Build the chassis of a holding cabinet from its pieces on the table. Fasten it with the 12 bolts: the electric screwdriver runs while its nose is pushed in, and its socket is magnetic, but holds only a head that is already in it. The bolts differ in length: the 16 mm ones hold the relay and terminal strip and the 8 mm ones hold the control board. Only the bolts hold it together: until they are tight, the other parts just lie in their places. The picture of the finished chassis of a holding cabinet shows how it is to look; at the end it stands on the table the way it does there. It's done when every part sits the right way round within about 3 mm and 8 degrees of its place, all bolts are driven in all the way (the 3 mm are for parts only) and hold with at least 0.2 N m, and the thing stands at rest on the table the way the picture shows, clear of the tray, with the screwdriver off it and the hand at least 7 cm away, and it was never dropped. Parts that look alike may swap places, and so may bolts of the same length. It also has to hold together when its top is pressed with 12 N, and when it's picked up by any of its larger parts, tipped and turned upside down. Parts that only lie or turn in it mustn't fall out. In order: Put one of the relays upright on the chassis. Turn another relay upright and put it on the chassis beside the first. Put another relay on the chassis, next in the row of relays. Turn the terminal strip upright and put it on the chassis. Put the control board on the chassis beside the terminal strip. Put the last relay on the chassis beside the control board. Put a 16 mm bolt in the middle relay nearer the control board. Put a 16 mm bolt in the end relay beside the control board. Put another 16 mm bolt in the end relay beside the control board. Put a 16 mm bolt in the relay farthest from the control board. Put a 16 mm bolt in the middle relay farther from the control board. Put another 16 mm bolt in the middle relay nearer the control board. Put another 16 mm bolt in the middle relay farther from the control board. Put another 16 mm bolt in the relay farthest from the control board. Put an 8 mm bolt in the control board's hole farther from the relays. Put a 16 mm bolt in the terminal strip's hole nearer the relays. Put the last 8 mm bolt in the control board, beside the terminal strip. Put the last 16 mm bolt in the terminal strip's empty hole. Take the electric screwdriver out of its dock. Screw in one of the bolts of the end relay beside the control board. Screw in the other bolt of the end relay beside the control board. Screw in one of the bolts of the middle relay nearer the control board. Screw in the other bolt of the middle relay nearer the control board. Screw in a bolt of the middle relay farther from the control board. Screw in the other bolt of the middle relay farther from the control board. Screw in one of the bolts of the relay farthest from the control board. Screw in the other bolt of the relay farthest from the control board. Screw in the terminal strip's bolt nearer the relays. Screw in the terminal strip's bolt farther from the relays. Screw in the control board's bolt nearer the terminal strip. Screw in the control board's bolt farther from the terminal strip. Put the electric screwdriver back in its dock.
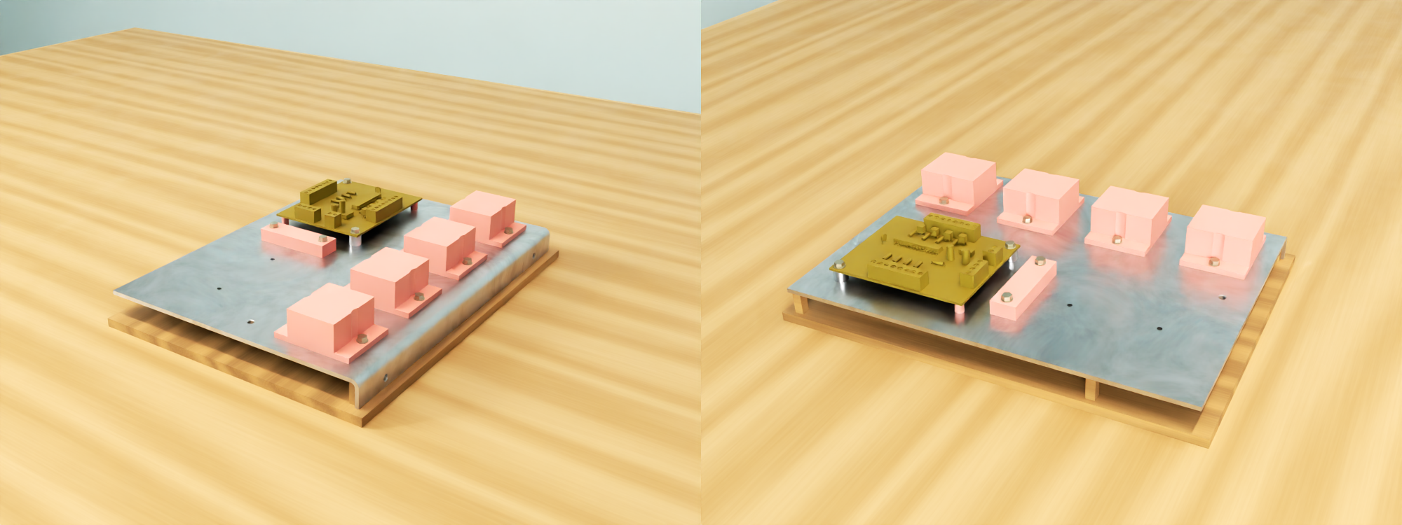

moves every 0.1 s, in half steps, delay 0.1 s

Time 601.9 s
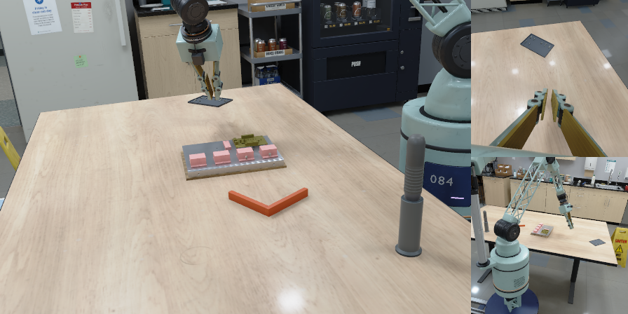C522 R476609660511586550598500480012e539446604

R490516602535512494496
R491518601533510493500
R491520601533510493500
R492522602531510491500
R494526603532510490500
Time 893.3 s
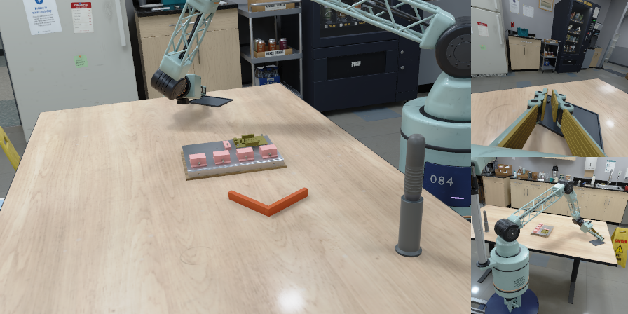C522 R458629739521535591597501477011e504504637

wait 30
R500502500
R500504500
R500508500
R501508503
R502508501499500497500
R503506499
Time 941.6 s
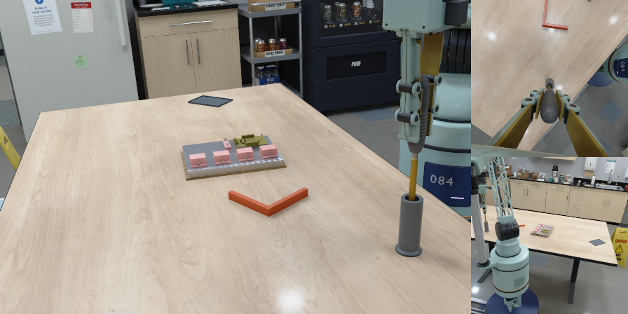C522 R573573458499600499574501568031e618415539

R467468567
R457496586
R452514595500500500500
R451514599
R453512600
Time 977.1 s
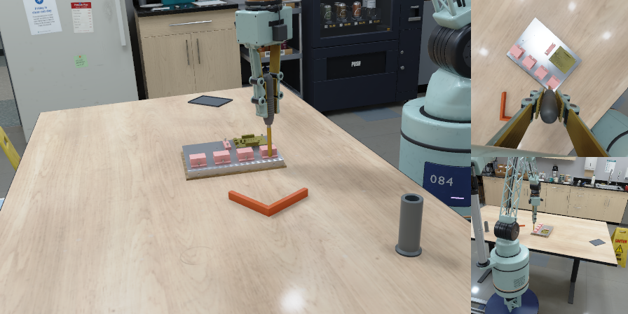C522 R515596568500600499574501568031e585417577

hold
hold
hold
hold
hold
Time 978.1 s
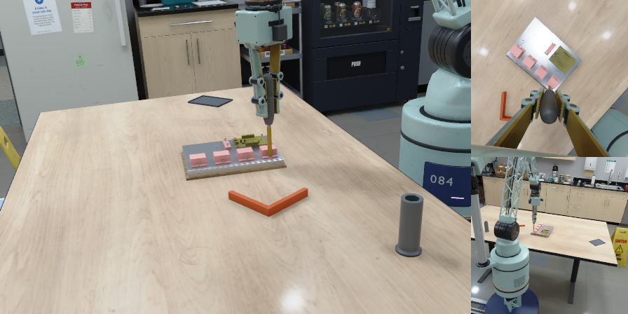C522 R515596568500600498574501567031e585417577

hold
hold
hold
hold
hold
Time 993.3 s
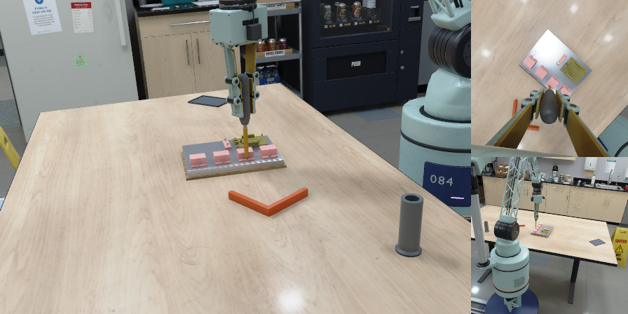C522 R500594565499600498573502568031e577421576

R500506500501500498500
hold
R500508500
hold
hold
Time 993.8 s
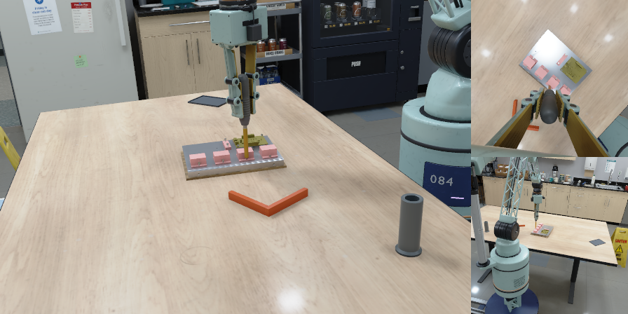C522 R500594565499600499573501568031e577421575

hold
hold
hold
hold
hold
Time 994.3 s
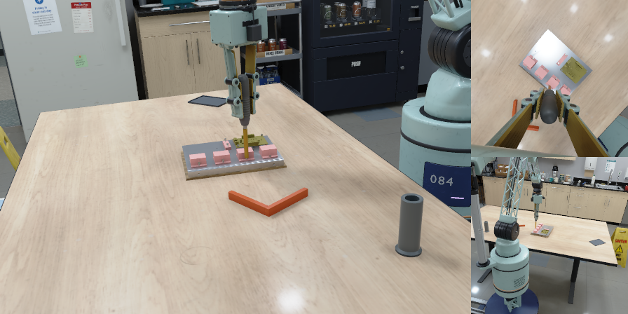C522 R500595565499600499573501568031e577421575

hold
hold
hold
hold
R502508501
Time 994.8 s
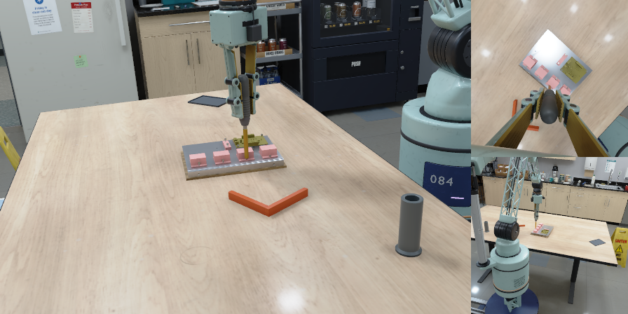C522 R500595565499600499573501568031e576421575

R502510501
R500510500
hold
R500510500
hold
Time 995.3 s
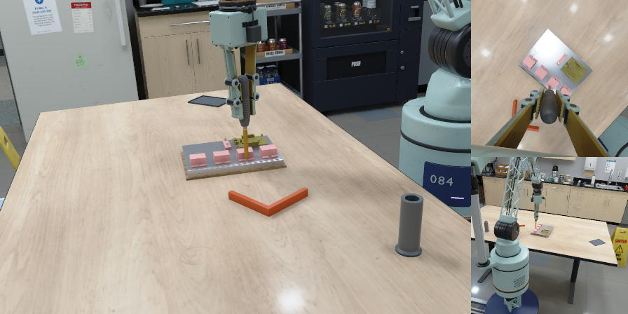C522 R500595565500600499573501568031e576421575

R502510501
hold
hold
R502512501
hold
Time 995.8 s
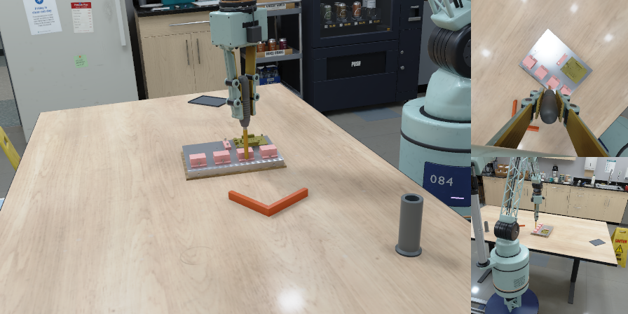C522 R500595565499600499573501568031e576421575

hold
hold
hold
R500512500
hold
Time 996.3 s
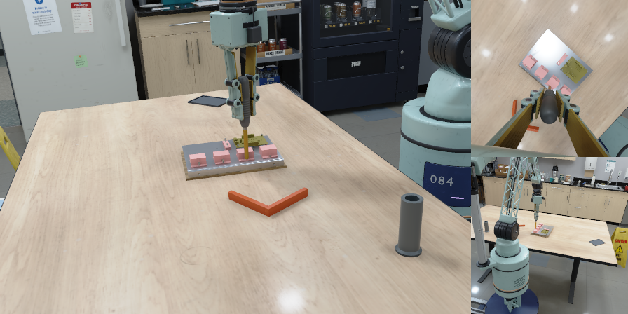C522 R500596565499600499573502568031e576421575

hold
R502512501
hold
hold
R500512500
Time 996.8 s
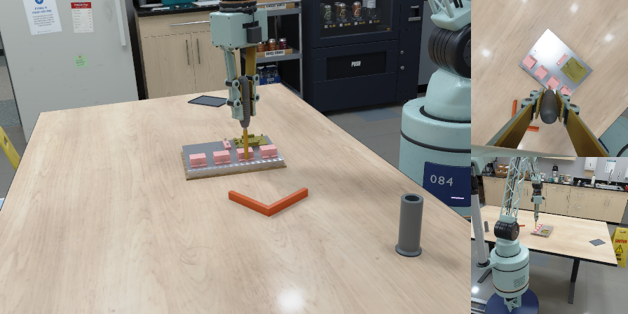C522 R500596565499600498573502568031e576422575

hold
hold
R502512501
hold
hold
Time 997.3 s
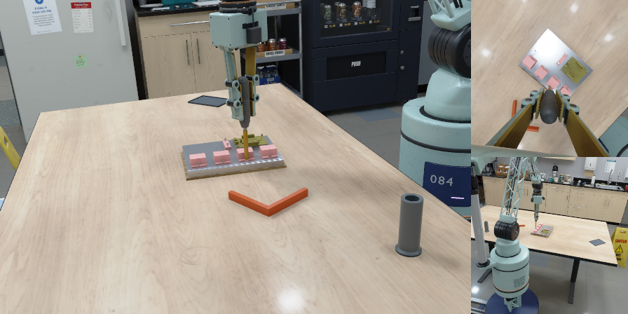C522 R500596565499600499573501568031e575422575

hold
hold
hold
hold
hold
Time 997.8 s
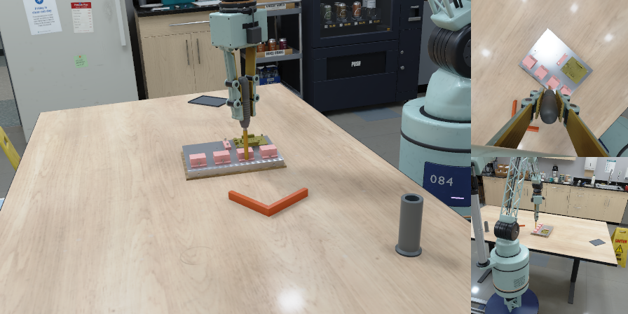C522 R500596565499600498573501568031e575422575

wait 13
R502510501
R502504501501496498500
R502500501
R502496501501496498500
R503494499
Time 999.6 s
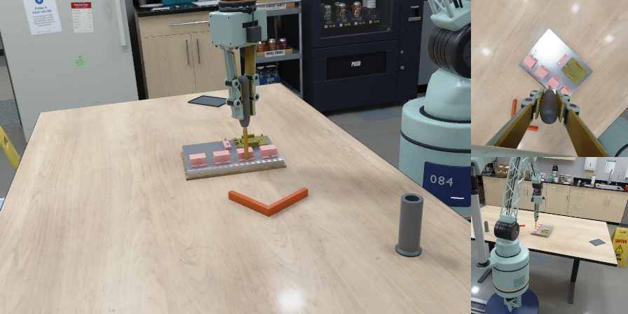C522 R500595565500600498572501569031e576422575

R503486499
R500476500
R500464500
R500464500
R502468501
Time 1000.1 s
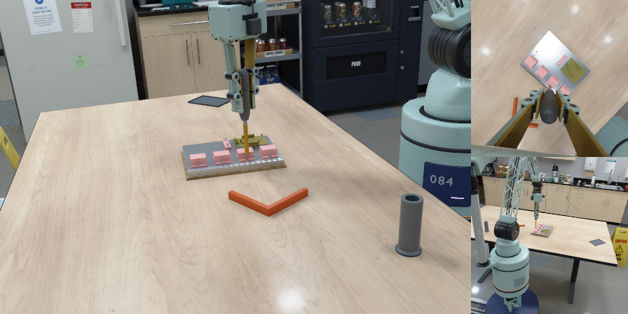C522 R500590565500600499572501570031e579420576

R500478504
R496490514500502500500
R495498530
R493502548500504500500
R493508548
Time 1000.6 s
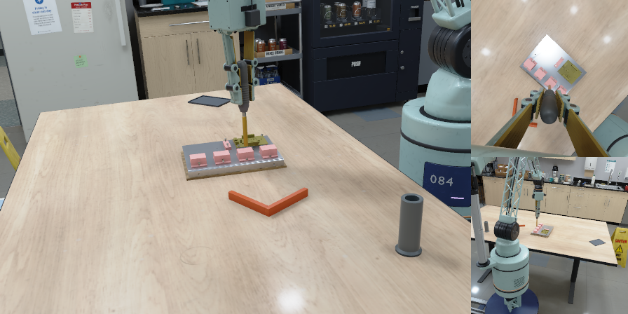C522 R500587569500600499572501569031e582419577

R495514530
R500516512
R501510503
R500502500502502501500
hold
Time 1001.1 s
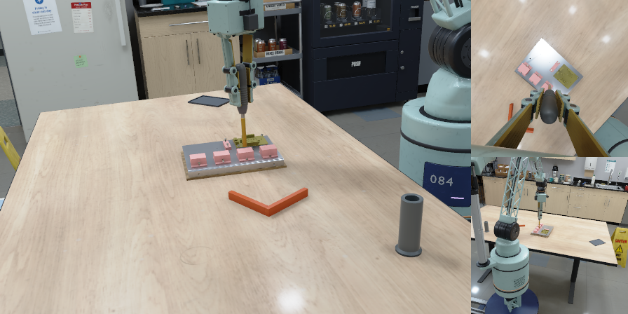C522 R499590575500600499573501568031e579420580

R500498500500500500500
hold
R500498500
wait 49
R499500502
R496502507
R496506507
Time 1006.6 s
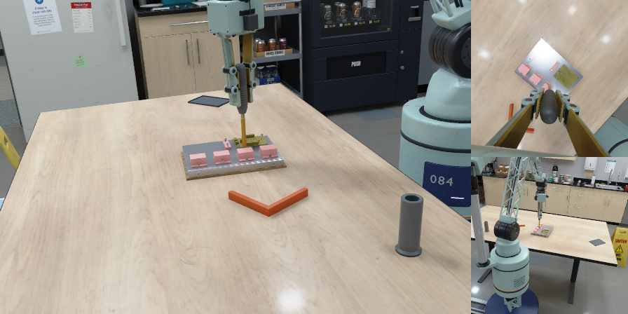C522 R499590575500600499573501568031e579420580

R495510504
R498512499
R501510498
R501506498
R500504500
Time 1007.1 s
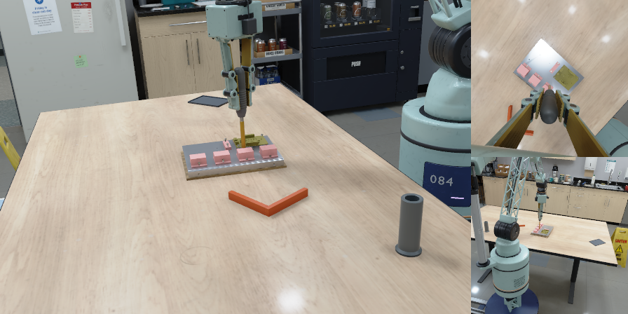C522 R498593575500600499573501568031e577421580

hold
hold
hold
hold
hold
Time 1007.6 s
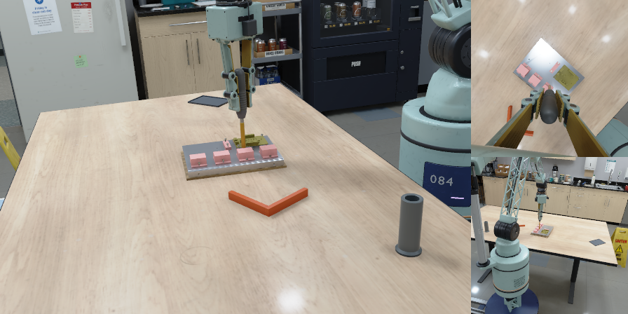C522 R498593575500600499573501568031e576421580

hold
hold
hold
hold
hold
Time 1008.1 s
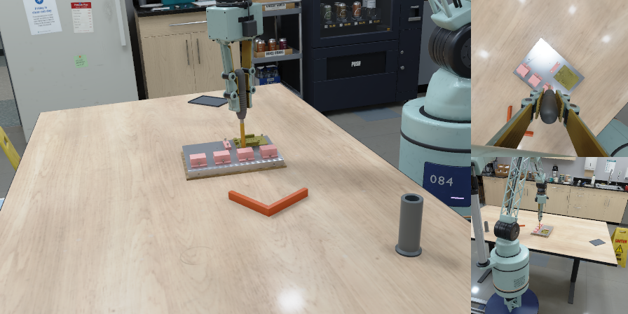C522 R498593575500600499573501568031e576421580

R500498500
R500504500
R500510500
R500514500
R500516500
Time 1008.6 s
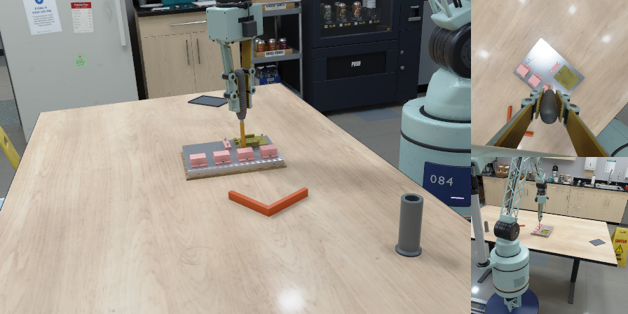C522 R498594575500600499573501568031e576421580

hold
hold
hold
hold
hold
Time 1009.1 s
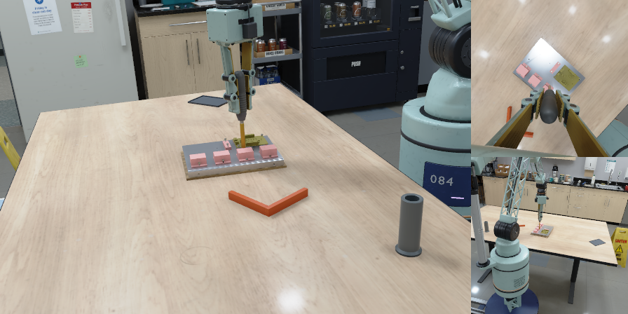C522 R498595575500600499573501568031e575422580

R503512499
hold
hold
hold
hold
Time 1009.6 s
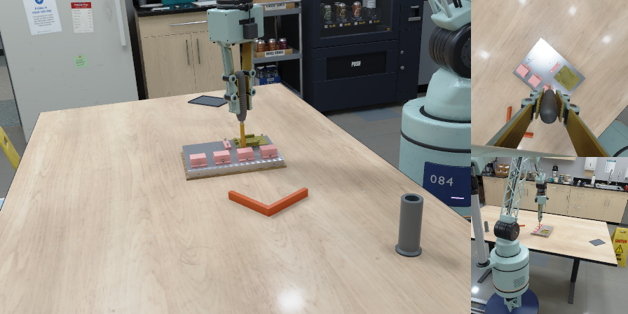C522 R498595575499600499573501568031e575422580

hold
R503512499
hold
hold
hold
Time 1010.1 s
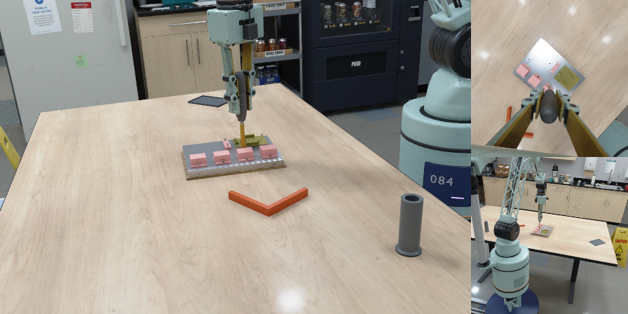C522 R498595575499600499573501568031e575422580

hold
hold
R502512501
hold
hold
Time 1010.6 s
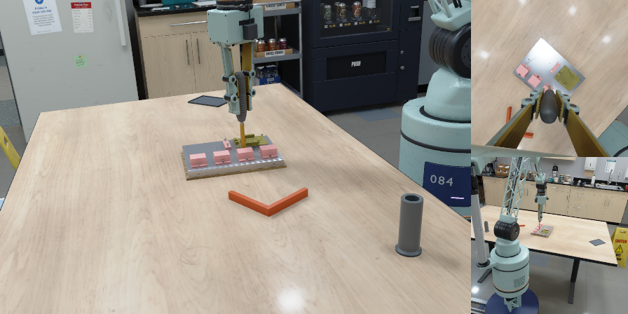C522 R498595575499600499573501568031e575422580

hold
hold
hold
R503512499
hold
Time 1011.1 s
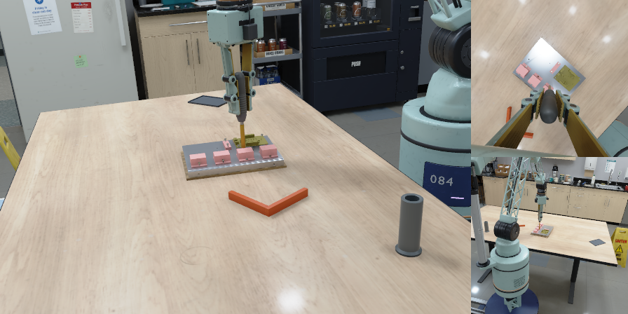C522 R498595575499600499573501568031e575422580

hold
R500512500
hold
hold
hold
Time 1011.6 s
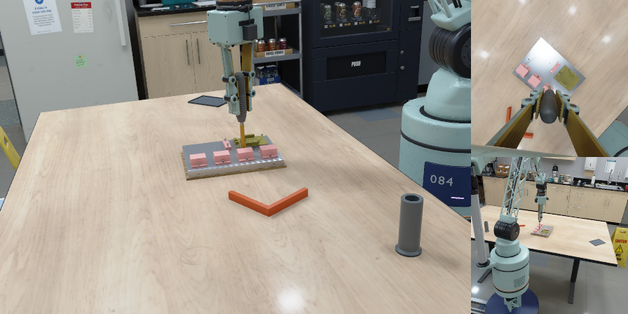C522 R498596575500600499573501568031e574422580

R503512499
hold
hold
hold
hold
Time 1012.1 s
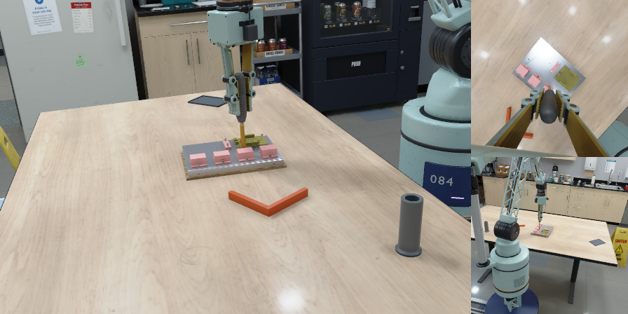C522 R498596575499600499573501568031e574422580

hold
hold
hold
hold
R502510501
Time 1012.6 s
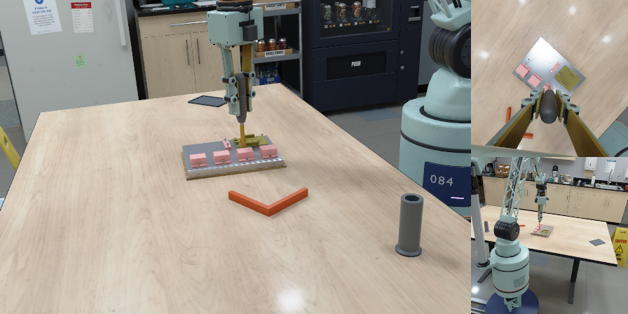C522 R498596575499600499573501568031e574422580

hold
hold
hold
R503512499
hold
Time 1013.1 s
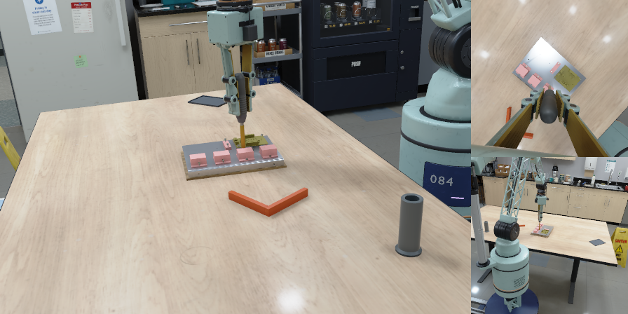C522 R498596575499600499573501568031e574422580

hold
hold
hold
hold
hold
hold
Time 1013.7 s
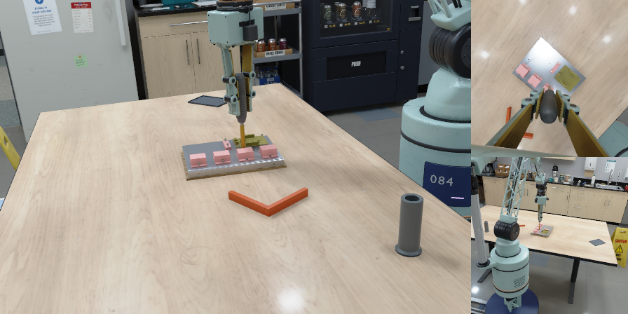C522 R498596575499600499573501568031e574422580

hold
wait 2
R503506499500498500500
R503502499500496500500
R500498500501496498500
R500496500
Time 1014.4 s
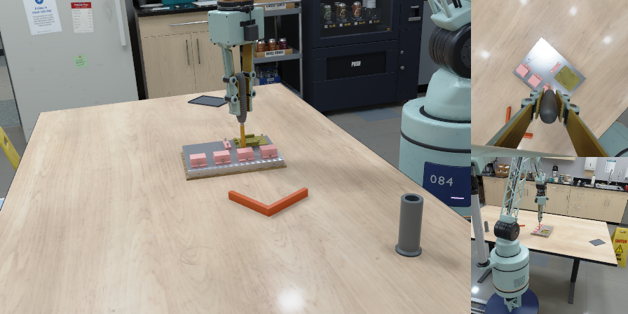C522 R498595575498600499572502569031e575422580

R500490500
R503482499
R502470501
R500466500
R500466500
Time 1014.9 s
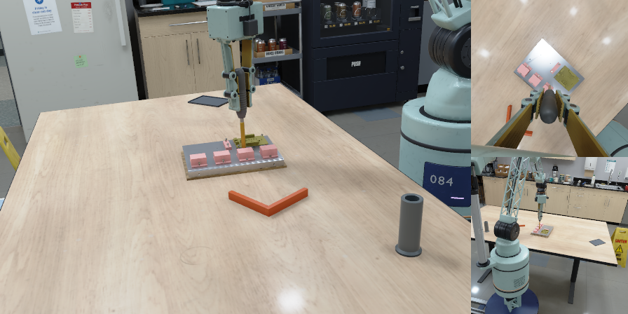C522 R498592575499600500572501569031e577421580

R498472499
R492482497
R482494495
R462500493498502499500
R447500490
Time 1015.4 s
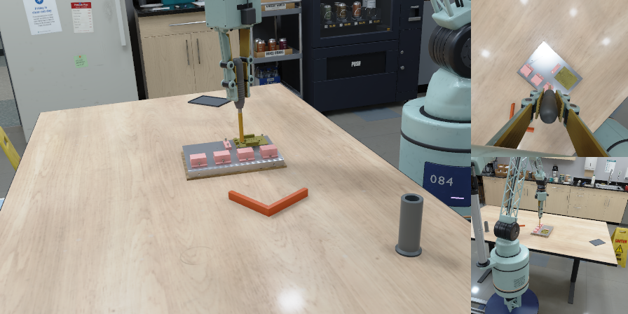C522 R496586575500600500572501569031e580419580

R438502486500502500500
R440508486501502503500
R460514489
R484516495498502503500
R500512500
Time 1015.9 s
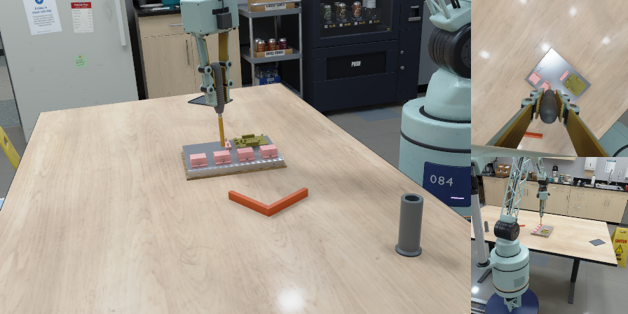C522 R483588572501600500573499568031e569425578

hold
hold
hold
hold
hold
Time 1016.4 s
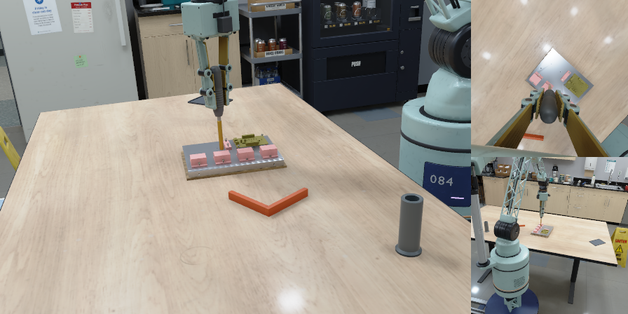C522 R483590572500600499574501568031e569425579

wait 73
R497500501
R495502504
R493504507
R496508507
R499512502
